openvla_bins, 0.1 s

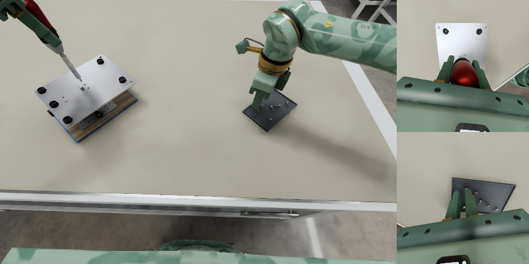R 167 -86 523, 0 52 85, 49 -74 46, 11. L -316 -208 393, 22 35 91, 56 71 -42, 36. Base. Camera 454, 0 -51 -86

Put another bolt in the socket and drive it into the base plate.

131 129 129 128 131 127 24 128 128 128 128 128 128 0 128 128 128
